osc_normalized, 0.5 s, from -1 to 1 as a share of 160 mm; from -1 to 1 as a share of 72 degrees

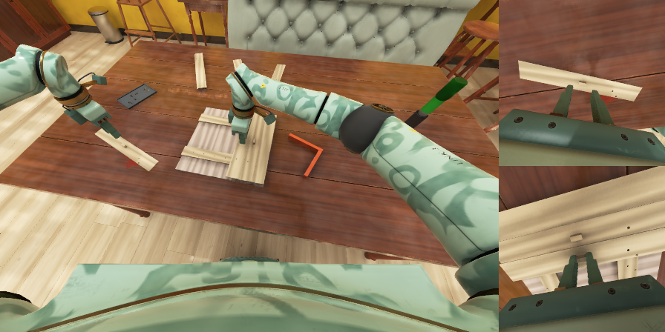R 559 23 36, 1 4 -100, -98 22 -1, 17. L 551 460 77, 0 0 -100, -54 -84 0, 34. Base. Head 0 60. Camera 174 0 501, 50 0 -87, 0 -100 0

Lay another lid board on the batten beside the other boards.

[-0.009, 0.005, -0.006, -0.019, 0.004, 0.000, 0.82, 0.000, 0.000, 0.000, 0.000, 0.000, 0.000, 0.39, 0.000, 0.000, 0.000, 0.000, 0.000]
